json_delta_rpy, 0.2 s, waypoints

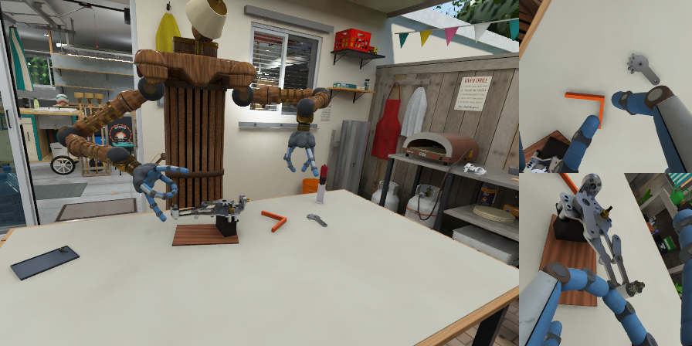R 570 -172 159, 56 71 -43, 79 -62 1, 0, tips 0 -8 162, 119 0 176, 0 9 162, -116 0 177. L 523 399 239, 0 0 -100, 0 100 0, 31, tips 0 25 179, 146 0 158, 0 -25 179, -146 0 158. Base. Camera 1549 -221 540, -89 36 -27, 36 93 7

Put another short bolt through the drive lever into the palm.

{"right": {"position": {"x": -4.3, "y": 44.5, "z": 10.0}, "rotation": {"roll": 4.6, "pitch": -3.8, "yaw": -0.2}, "thumb": {"thumb_x": 0.0, "thumb_y": 7.7, "thumb_z": -6.0}, "index": {"index_x": -0.6, "index_y": 0.0, "index_z": 0.4}, "middle": {"middle_x": 0.0, "middle_y": -11.0, "middle_z": -8.1}}, "left": {"position": {"x": 0.0, "y": 0.2, "z": -0.5}, "thumb": {"thumb_x": 0.0, "thumb_y": -0.2, "thumb_z": -0.1}, "index": {"index_x": 0.1, "index_y": 0.0, "index_z": -0.1}, "middle": {"middle_x": 0.0, "middle_y": 0.9, "middle_z": -0.9}, "ring": {"ring_x": 0.0, "ring_y": 0.0, "ring_z": 0.2}}, "base": {"forward": -0.2, "left": -0.6, "turn_left": 0.0}}
